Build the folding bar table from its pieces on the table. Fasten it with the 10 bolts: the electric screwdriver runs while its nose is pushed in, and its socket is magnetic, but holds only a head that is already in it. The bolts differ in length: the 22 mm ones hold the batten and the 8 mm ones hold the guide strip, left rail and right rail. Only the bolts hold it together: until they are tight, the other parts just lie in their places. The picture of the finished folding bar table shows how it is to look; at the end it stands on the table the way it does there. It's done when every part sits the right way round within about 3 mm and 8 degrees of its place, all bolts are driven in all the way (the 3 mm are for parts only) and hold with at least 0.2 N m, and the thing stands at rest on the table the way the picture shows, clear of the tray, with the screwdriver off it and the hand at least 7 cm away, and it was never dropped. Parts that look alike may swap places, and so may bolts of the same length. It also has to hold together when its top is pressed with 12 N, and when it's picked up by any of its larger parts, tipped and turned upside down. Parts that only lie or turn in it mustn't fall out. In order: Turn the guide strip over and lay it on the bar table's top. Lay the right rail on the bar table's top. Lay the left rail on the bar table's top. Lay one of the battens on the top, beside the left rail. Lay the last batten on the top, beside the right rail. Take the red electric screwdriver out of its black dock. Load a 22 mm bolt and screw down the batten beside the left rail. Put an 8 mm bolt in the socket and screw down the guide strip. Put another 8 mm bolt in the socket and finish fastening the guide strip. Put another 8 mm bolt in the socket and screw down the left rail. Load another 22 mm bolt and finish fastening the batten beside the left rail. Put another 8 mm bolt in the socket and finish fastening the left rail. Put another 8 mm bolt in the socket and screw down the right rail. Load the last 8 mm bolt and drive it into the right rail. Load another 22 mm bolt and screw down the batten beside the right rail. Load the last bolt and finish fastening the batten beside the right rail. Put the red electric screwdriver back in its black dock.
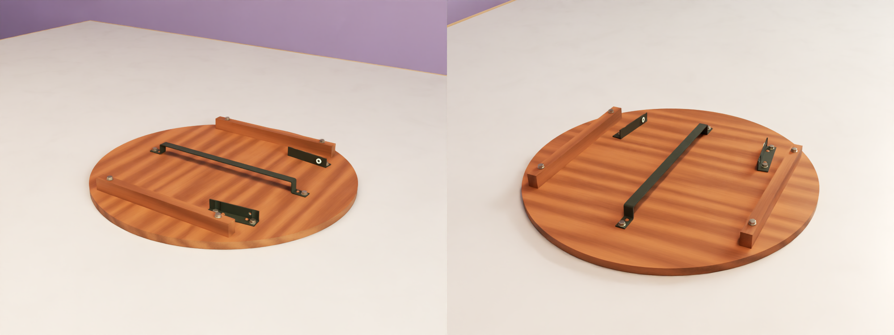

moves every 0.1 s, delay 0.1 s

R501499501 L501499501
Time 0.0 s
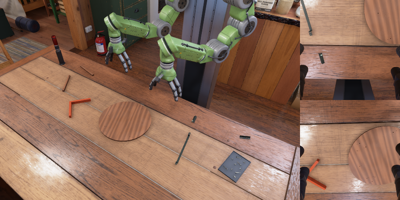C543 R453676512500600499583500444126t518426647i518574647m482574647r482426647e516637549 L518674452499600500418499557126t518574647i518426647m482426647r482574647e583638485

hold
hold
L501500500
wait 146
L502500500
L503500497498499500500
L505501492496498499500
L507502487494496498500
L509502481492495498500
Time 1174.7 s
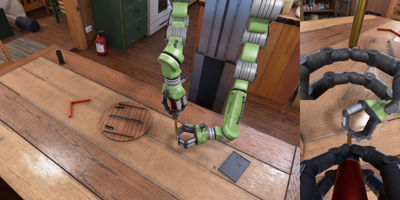C543 R526668411513599493570486430000t520495645i518506645m482508645r482489646e532620488 L531711409401511501499488599000t518506631i518494631m482494630r482506630e615653463

hold
L500498502
L500498502
hold
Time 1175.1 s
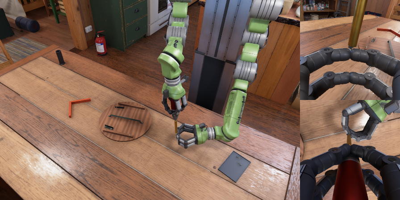C543 R526668411513599493570486430000t520495645i518506645m482508645r482489646e532620488 L531711409401511501499488599000t518506631i518494631m482494630r482506630e615653463

L500499502
L500499502499500500500
L500499502496500500500
L500499500493501500500
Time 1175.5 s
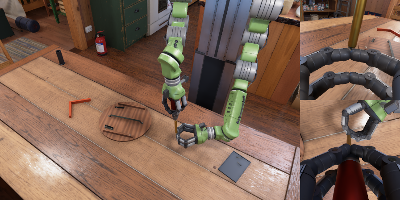C543 R526668411513599493570486430000t520495645i518506645m482508645r482489646e532620488 L531711409401511501499488599000t518506631i518494631m482494630r482506630e615653464

L500499499490501500500
L500499497489501500500
L500499498491501500500
L500498499495501500500
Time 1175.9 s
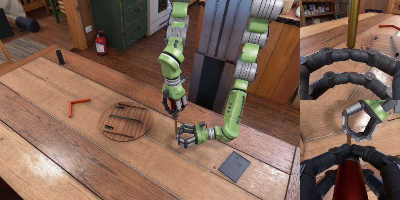C543 R526668411513599493570486430000t520495645i518506645m482508645r482489646e532620488 L531711408401511500501502600000t518506631i518494631m482494630r482506630e615654463

hold
hold
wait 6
R500499502500499500500 L501499501
R500499502498490501500
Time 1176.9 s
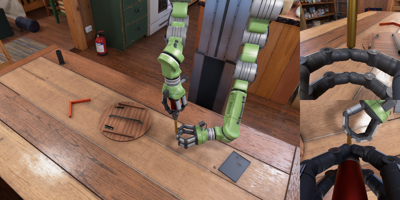C543 R526668411513599493570486430000t520495645i518506645m482508645r482489646e532620488 L531711408401511501501505600000t518506631i518494631m482494630r482506630e615654463

R500499502497477502500 L500499501
R501499502496467502500
R501498501495462502500
R500499501496467502500
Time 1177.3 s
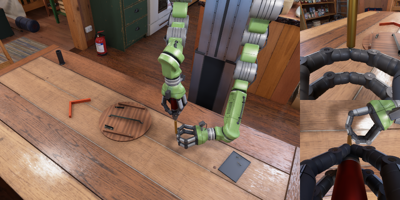C543 R526668411513599493587486453000t520495645i518506645m482508645r482489646e532622488 L531711408401511501501505600000t518506631i518494631m482494630r482506630e615654463

R500499501497476501500
R500499502500497500500
R500498502502521499500
R500498502505539498500
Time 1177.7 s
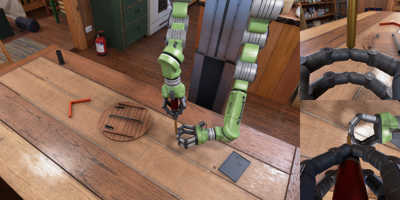C543 R526669410513599493597486483000t520495645i518506645m482508645r482489646e532623488 L531711408401511501501505600000t518506631i518494631m482494630r482506630e615654463

R500498501506548497500
R500498501506551497500
R500499501506552497500e500494501
R500499502506549497500
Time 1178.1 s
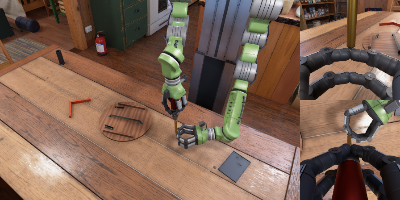C543 R526668411512599493568486428000t520495645i518506645m482508645r482489646e532619489 L531711408401511501501505600000t518506631i518494631m482494630r482506630e615654463

R500499502505543497500
hold
R500498501500501500500
R500498501498481501500
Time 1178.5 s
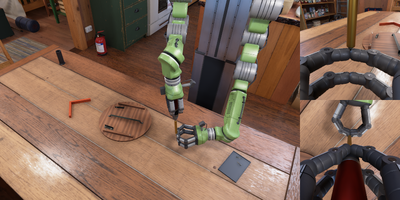C543 R526668411512599493518491402000t520495645i518506645m482508645r482489646e532617489 L531711408401511501501505600000t518506631i518494631m482494630r482506630e615654463

R500498501496468502500
R500499502495463502500
R501499502496464502500
R500498502497475501500
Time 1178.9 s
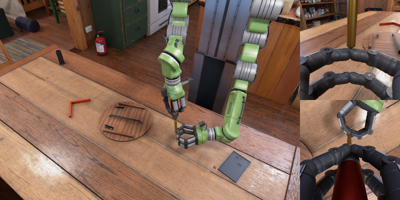C543 R526668411512599493553487416000t520495645i518506645m482508645r482489646e532619489 L531711408401511501501505600000t518506631i518494631m482494630r482506630e615654463

R500498501499489500500
hold
R500499502500500500500
R500498502
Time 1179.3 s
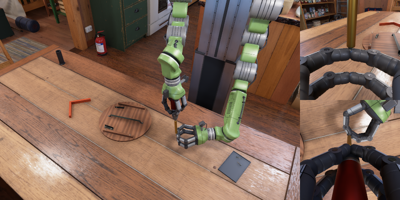C543 R526668411513599493571486430000t520495645i518506645m482508645r482489646e532620488 L531711408401511501501505600000t518506631i518494631m482494630r482506630e615654463

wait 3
Li499513491
Lt500492494i499512492m500511493r500489493
Lt500494496i499510494m500509495r500491495
Li499508495m500508496r500492496
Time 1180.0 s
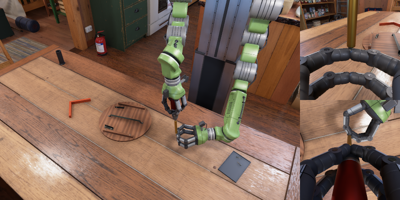C543 R526668411513599493570486430000t520495645i518506645m482508645r482489646e532620488 L531711408401511501501505600000t518506631i518494631m482494630r482506630e615654463

Lt500495496i499507495m500507496r500493496
Lt500496497i499507496m500506497r500494497
L500500501i499506496r500495497
L500501501i499506496m500505497
L501503501
L501504501i499505497
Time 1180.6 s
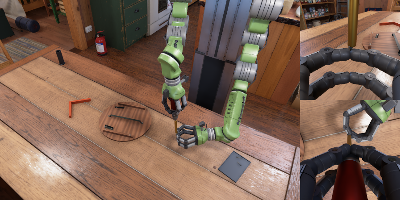C543 R526668411513599493570486430000t520495645i518506645m482508645r482489646e532620488 L531711408401511501501505600000t518506631i518494631m482494630r482506630e615654463

L501505500t501497498i499505497
L501506501i499505497m500504498r500496498
L501505501i499505497
L500504501t500497498i499505497
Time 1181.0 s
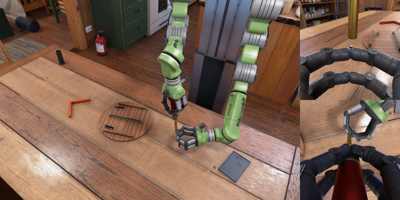C543 R526668411513599493570486430000t520495645i518506645m482508645r482489646e532620488 L532714407401511501501505600000t519506631i518494631m482494631r482506631e614655461

Li499505497
Li499505497
Li499505497
Li499505497
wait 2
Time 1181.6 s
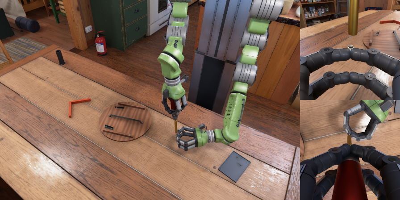C543 R526668411513599493570486430000t520495645i518506645m482508645r482489646e532620488 L531715407401511501501505600000t519506631i518494631m482494631r482506631e614655461

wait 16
Lt500496497i500506496m500505497r500495497
L502499502t500494496i500508495m500508495r500492495
L504498503i500509495
L504498504
L504497504499500500500
hold
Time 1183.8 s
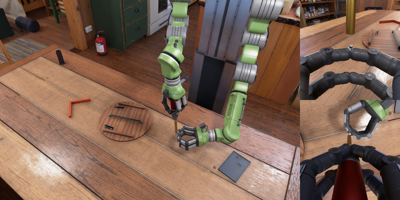C543 R526668411513599493570486430000t520495645i518506645m482508645r482489646e532620488 L533714408401511501501505600000t519506631i518494631m482494630r482506630e615655462

L501499502
hold
Li501509494
Li501509494
Li501509494
Li501509494
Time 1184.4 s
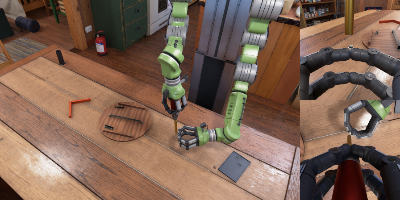C543 R526668411513599493570486430000t520495645i518506645m482508645r482489646e532620488 L533714408401511501501505600000t519506631i518494631m482494630r482506630e615655462

Li501509494
Li501509494
Li501509494
Li501509494
Li501509494
Li501509494
Li501509494
Li501509494
Li501509494
Li501509494
Li501509494
Li501509494
Li501509494
Li501509494
Li501509494
Li502509494
Li502509494
Li502509494
Li502509494
Lt499494496i502509494
Li502509494
Li502509495
Li502509495
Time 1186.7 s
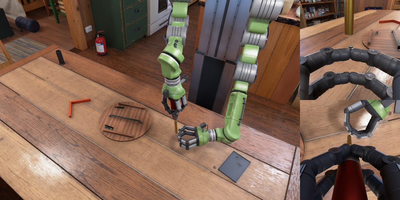C543 R526668411513599493570486430000t520495645i518506645m482508645r482489646e532620488 L533714408401511501501505600000t518506631i518494631m482494630r482506630e615655462

Li502509494
Li502509494
Li502509494
Li502509494
Li502509494
Li502509494
Li502509494
Li502509494
Li502509494
Li501509495
Li501509495
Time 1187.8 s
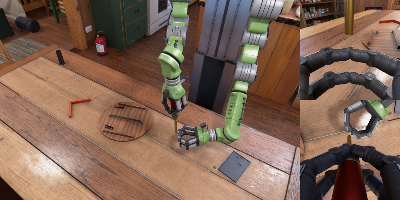C543 R526668411513599493570486430000t520495645i518506645m482508645r482489646e532620488 L533714408401511501501505600000t518506631i518494631m482494630r482506630e615655462

Li501509494
Li501509494
Li501509494
Li501509494
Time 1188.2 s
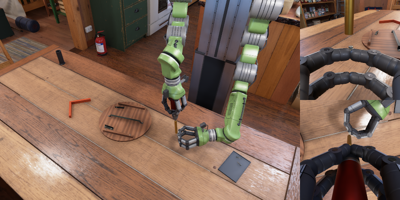C543 R526668411513599493570486430000t520495645i518506645m482508645r482489646e532620488 L533714408401511501501505600000t518506631i518494631m482494630r482506630e615655462

Li501509495
Li501509495
Li501509494
Li501509494
Li501509494
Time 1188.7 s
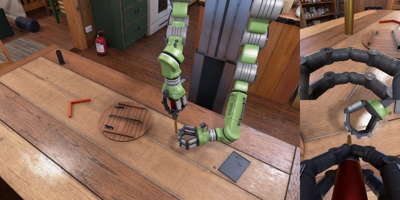C543 R526668411513599493570486430000t520495645i518506645m482508645r482489646e532620488 L533714408401511501501505600000t518506631i518494631m482494630r482506630e615655462

Li501509494m500509495r500491495
L499498502502500500500t501491494i501512492m500512493r500488493
L498497502504499500500i501512492
L497495502508499500500i501513492
L496494501511499500500i501513491m500512492r500488492
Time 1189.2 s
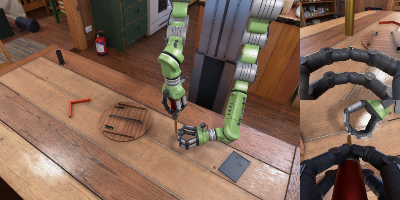C543 R526668411513599493570486430000t520495645i518506645m482508645r482489646e532620488 L533714409401511500501502600000t519506631i518494631m482494630r482506630e615655463

L496494501510499500500i501513491
L497495501507499500500i501513491
L498495501504499501500i501513491
Li501513491
